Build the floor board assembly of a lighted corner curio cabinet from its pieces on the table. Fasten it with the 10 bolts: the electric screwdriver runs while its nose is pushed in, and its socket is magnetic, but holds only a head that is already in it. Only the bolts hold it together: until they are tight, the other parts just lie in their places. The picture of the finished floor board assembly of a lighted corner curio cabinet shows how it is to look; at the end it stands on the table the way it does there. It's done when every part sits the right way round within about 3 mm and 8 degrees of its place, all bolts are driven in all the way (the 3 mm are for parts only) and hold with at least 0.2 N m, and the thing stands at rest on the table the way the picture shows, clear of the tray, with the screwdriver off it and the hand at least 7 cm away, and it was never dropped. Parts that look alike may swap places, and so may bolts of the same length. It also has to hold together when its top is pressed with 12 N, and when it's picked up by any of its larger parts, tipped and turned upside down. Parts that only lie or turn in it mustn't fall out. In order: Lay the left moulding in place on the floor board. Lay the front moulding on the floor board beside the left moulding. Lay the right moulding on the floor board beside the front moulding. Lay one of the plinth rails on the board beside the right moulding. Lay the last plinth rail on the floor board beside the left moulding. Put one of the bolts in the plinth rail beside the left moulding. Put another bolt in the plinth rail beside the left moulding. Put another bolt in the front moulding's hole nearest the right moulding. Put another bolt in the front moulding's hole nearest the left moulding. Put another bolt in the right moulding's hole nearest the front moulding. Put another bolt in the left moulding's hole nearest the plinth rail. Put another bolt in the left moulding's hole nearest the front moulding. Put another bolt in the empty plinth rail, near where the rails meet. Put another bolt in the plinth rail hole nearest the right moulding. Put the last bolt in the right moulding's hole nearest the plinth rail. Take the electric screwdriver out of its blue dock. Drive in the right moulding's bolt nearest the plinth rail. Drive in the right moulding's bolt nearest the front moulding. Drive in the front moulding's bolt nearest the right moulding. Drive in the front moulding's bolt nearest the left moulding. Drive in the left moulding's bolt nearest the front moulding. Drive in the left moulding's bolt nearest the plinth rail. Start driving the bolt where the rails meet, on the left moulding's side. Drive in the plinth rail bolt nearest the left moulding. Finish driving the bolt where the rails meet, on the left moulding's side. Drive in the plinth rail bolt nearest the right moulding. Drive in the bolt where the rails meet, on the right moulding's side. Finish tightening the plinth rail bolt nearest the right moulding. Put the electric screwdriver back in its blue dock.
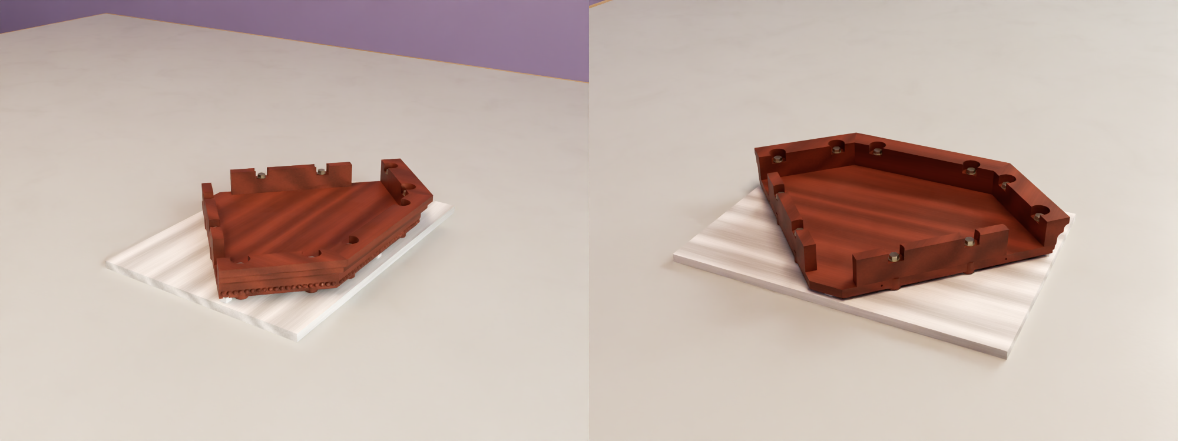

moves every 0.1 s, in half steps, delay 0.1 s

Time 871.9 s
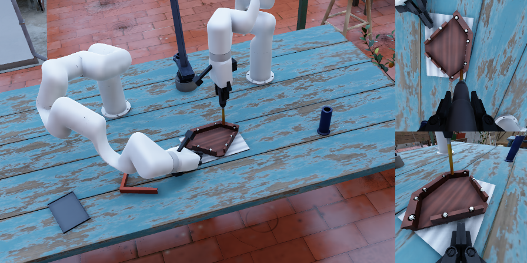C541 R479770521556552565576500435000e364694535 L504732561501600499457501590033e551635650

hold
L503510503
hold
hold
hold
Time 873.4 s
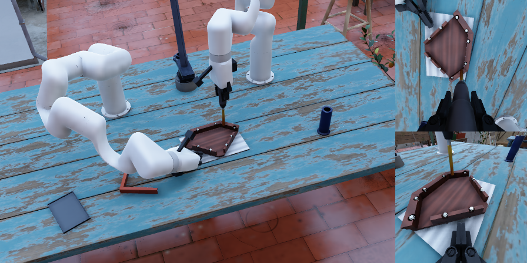C541 R479770521556552565576500435000e364694535 L504732561501600499456501590033e551635649

L501510503
hold
hold
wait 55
L503508503
L501504503
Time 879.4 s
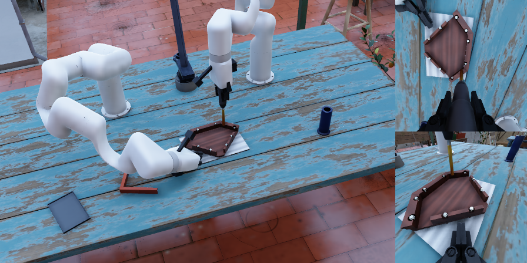C541 R479770521556552565576500435000e364694535 L504733561501600499457501590033e551635649

L502498501
L500494500
L498488499
L499478497
L499472497
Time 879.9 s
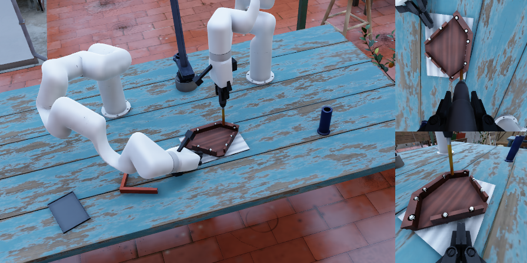C541 R479770521556552565576500435000e364694535 L504732561501600499457501590033e551635650

L501478498
L491486501
L477488497
L460494496
L453502497
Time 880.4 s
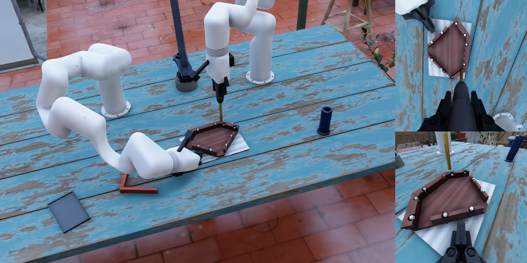C541 R479770521556552565576500435000e364694535 L500727560501600500457501590033e551635650

L461504499
L479504498
L493500495
hold
R497520501
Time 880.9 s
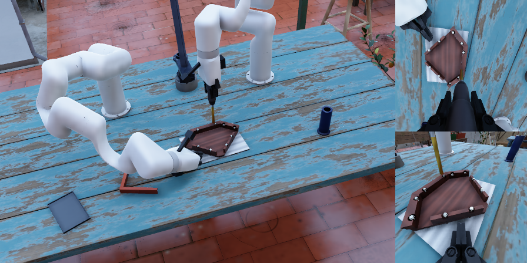C541 R479770521556552565576500435000e364694535 L494728559501600500457501590033e548635646

hold
hold
hold
hold
hold
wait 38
